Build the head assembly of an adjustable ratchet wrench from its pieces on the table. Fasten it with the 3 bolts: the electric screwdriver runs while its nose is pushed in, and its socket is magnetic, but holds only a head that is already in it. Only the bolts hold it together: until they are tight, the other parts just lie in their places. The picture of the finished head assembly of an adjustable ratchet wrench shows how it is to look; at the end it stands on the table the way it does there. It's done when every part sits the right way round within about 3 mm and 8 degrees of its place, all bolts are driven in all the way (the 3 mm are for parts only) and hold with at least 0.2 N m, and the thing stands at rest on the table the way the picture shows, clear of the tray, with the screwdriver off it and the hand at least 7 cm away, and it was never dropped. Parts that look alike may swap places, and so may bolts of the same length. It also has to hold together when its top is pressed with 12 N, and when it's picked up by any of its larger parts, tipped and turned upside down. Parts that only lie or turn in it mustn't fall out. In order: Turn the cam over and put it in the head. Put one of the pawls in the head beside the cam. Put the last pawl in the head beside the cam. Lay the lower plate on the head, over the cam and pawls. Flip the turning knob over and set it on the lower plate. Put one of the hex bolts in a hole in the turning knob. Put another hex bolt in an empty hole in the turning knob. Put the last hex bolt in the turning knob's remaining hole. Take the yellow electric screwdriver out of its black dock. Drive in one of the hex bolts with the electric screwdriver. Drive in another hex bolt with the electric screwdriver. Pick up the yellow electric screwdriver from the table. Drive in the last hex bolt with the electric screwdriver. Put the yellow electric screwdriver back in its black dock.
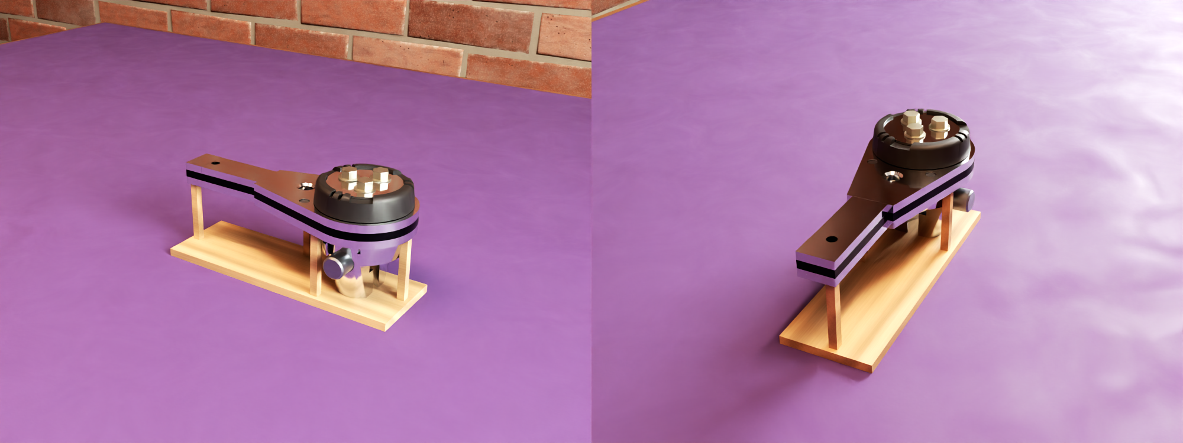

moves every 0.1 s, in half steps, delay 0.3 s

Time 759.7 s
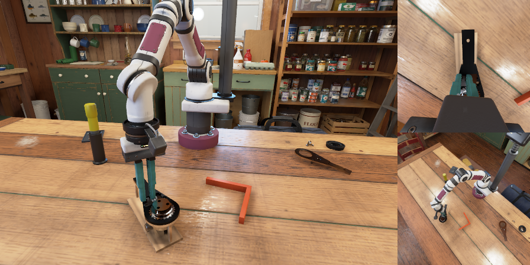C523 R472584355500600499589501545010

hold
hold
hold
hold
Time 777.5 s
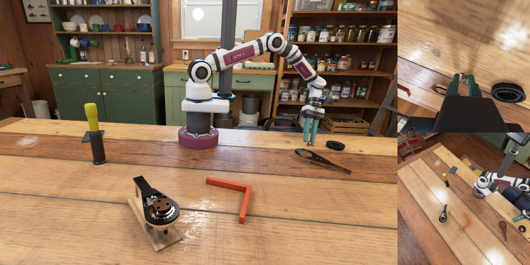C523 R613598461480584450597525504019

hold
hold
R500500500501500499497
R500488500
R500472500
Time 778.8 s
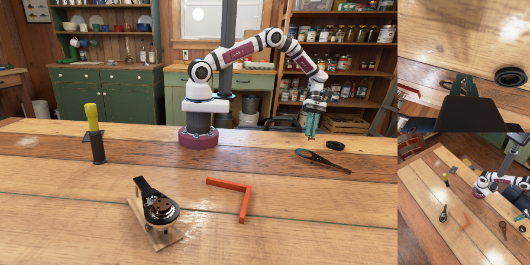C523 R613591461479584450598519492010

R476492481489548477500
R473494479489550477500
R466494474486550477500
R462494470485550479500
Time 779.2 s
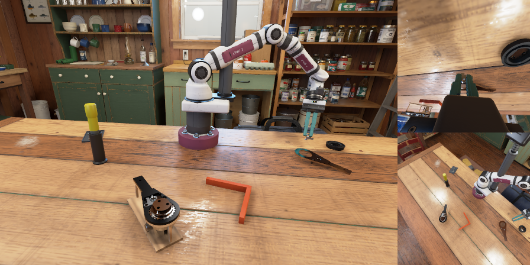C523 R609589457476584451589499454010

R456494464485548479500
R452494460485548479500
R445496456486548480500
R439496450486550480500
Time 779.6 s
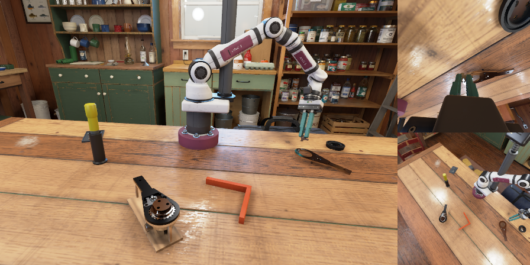C523 R601588451473584452564479426010

R432496446483550480500
R428496442483550480500
R423498436483548480500
R420498433482548482500
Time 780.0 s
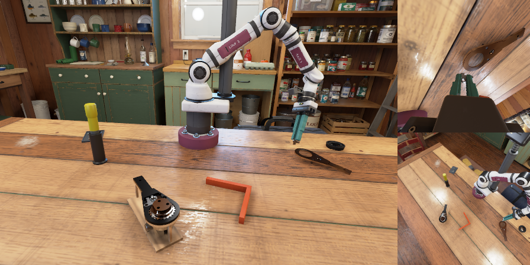C523 R589587442470584454530463412010

R415498432480548483500
R413498429480550483500
R411498427479550482500
R411500427479548482500
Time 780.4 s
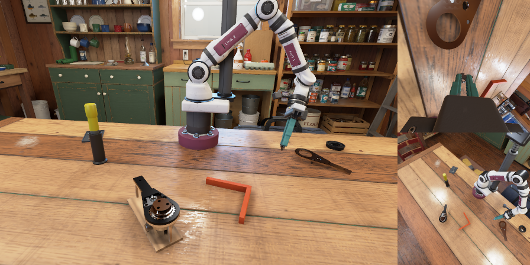C523 R573587428466583456492451413010

R413502426480548483500
R413502426479548484500
R413502429476548484500
R414502430476548484500
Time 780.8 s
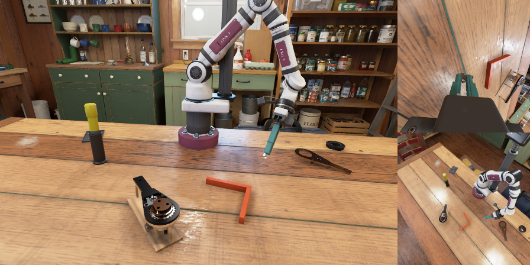C523 R553587413462582458455444430010

R418504432476548484500
R421504435476546484500
R425504439476546487500
R432504443476548487500
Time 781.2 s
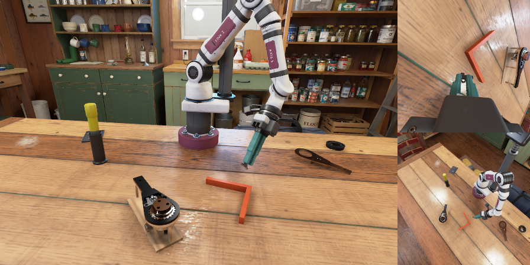C523 R535588398458581460428443461010

R441504449473546487500
R445504453473546487500
R449506457473546487500
R455506463473546487500
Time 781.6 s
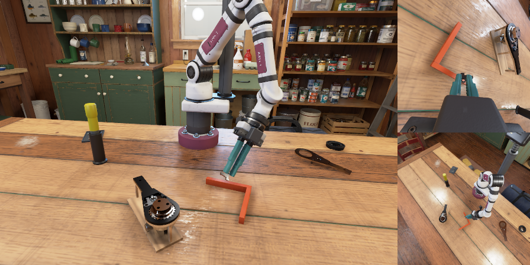C523 R521589387454580463415448493010

R461506469473546487500
R465508473472546489500
R470508476472546489500
R476508481473546490500
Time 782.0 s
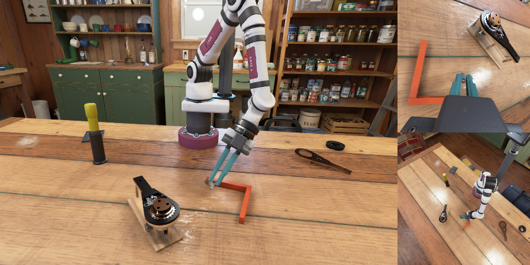C523 R509591377449578465415461536010

R479508484473546490500
R485510487473544490500
R487508490473542490500
R490508493476538493500
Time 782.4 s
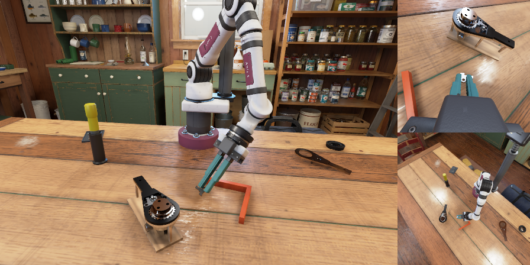C523 R503593373444576468431478569010

R493508496482528496500
R497510497489516497500
R500514497494508497500
R500522500
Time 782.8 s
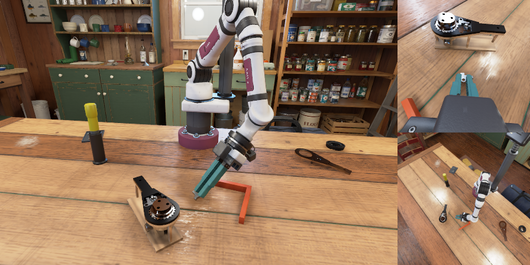C523 R500594371440575472452495588010

R500522500
R503516500
R503510500
hold
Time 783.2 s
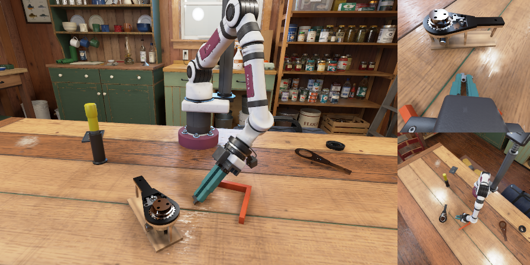C523 R500598371439575473460500592010

hold
hold
hold
hold
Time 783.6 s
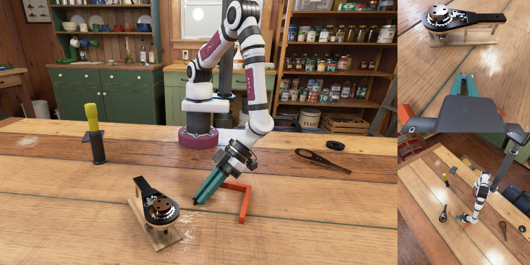C523 R500600371439574473460500592010

R500502500500500500507
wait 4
R500486500
R500470500
R500470500499504496500
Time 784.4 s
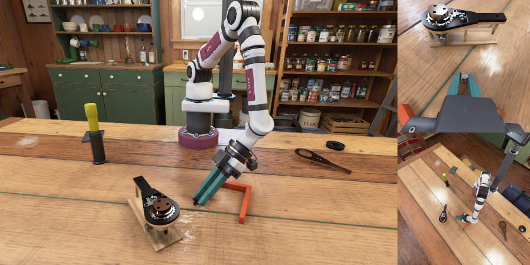C523 R500600371439574473460500592017

R500480500496510490500
R497490503490522482500
R496492504486534472500
R496494504483544463500
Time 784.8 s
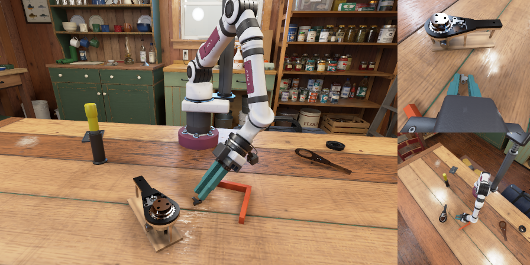C523 R500595371440576473462502592017

R494494506485552459497
R494498506486558458507
R494500506489560458500
R494502506490562459500
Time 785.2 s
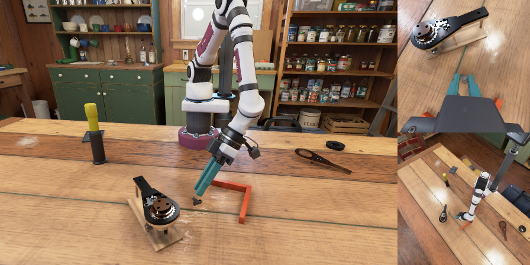C523 R499593372452585479490518598017

R494506506493564462500
R496510504497564463500
R496512504502564465500
R496512504503558469500
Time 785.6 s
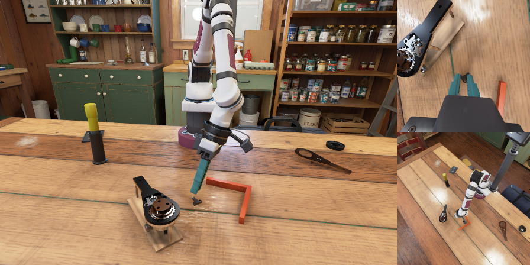C523 R498593373473596489539521589014

R499510504504546476500
R500508503504530484500
R500504503503516492500
R500502500501508496500
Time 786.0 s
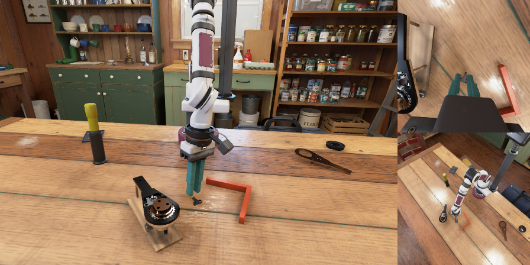C523 R497596374494600497577507563014

hold
R500500500
hold
hold
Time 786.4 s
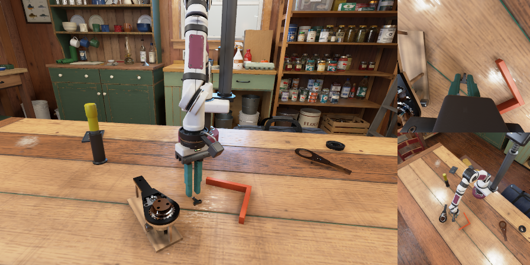C523 R497597374500600499584500554014

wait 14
R500504500
R500508500
R501514501500502500500
R503518503500504500500
R504516501
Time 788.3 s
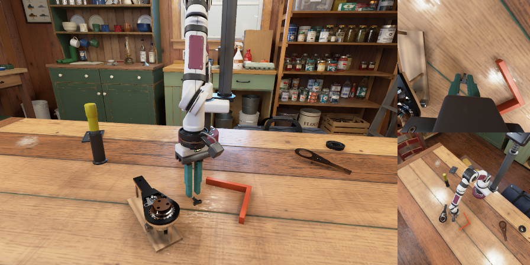C523 R497597374500600499584501554014

R503510500
hold
hold
hold
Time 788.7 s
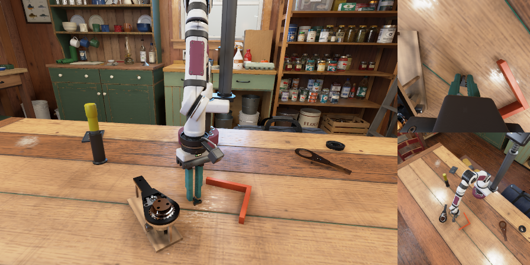C523 R497601374500600499585501552014

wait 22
R500500500500500500493
hold
hold
hold
R500500500500500500497
hold
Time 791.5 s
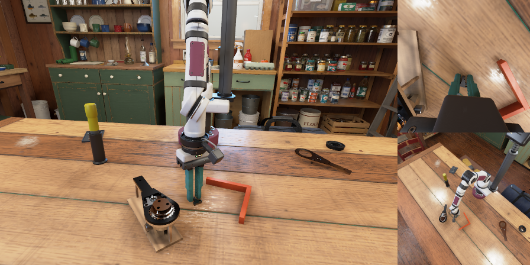C523 R497601374500600499585501552008

hold
R500500500500500500505
hold
R500492500
R500476500
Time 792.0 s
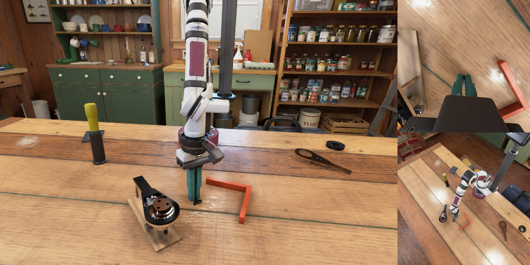C523 R497601374500600499585501552006

R500464500
R497456497
R489448491
R479440484500498500500
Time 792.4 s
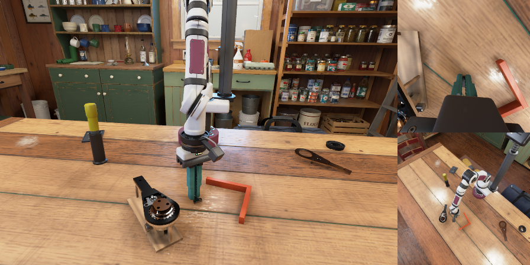C523 R497598374500600499585501552006

R472430477500494500500
R466424472503494500500
R462432470503494500500
R462446467500494500500
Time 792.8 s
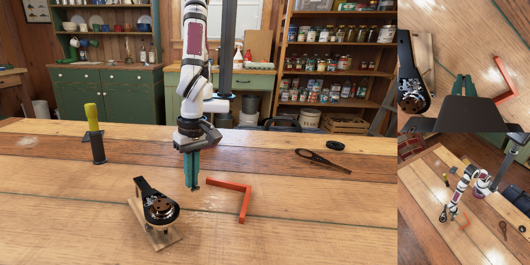C523 R496589373500600499585501553006

R461470469500494500500
R461490469501494501500
R462508470500494503500
R465520470499494501500
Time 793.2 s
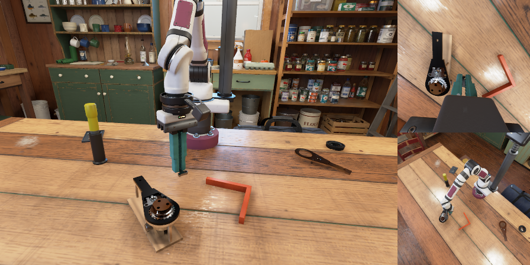C523 R488573367500600499582500557006

R470524476
R479520484499496501500
R489520491
R496526496
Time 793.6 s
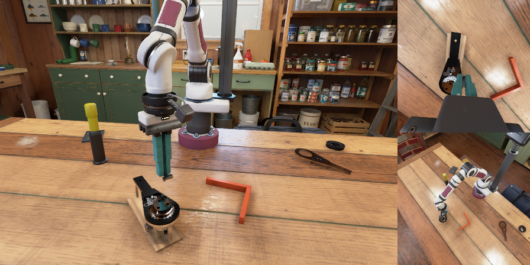C523 R479574360500600500580500560006

R499522499
hold
hold
hold
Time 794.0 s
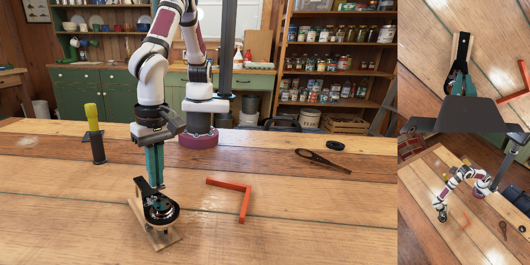C523 R476578358499600500579501562006

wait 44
R500502500
R500506500
R500512500499502499500
R500516500499504499500
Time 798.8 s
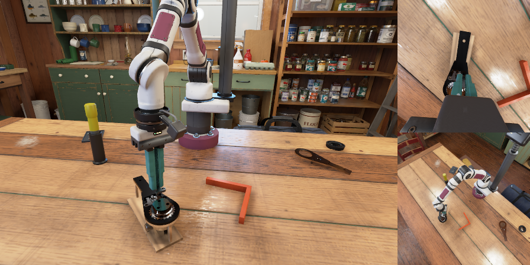C523 R476580358499600500579501562006

R500520500500504500500
R500518500499504501500
R500512500499502501500
R500506500
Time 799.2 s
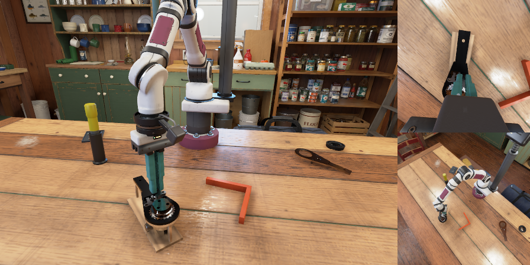C523 R476583358500600499580500560006

hold
hold
R500500500
hold
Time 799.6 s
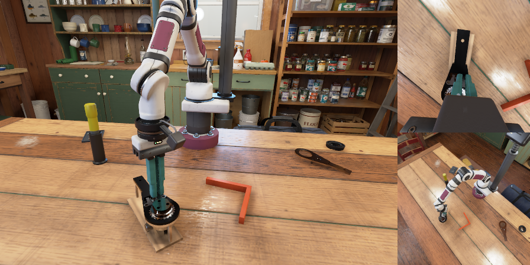C523 R476585358499600499581501559006

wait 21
R500500500500498500500
R500500500500494500500
R499500499500492500500
R499500499500492500500
R501500499500492500500
R501500499500492500500
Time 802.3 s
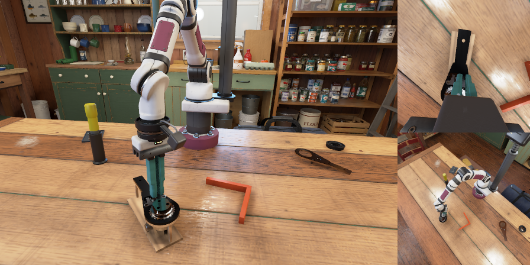C523 R476585358499600499579501561006

R499500499500494500500
hold
R500500500
hold
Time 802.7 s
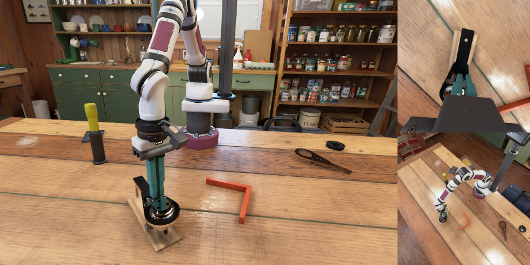C523 R476585358499600499575501566006

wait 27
R500500500500498500514
R500500500500498500504
hold
hold
hold
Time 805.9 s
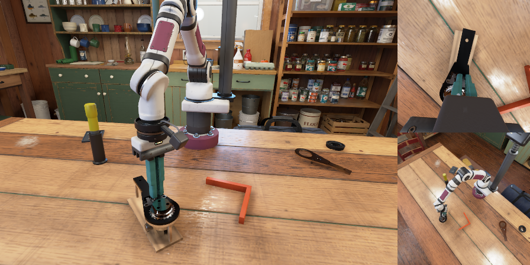C523 R476585358499600499575501567006

hold
hold
hold
hold
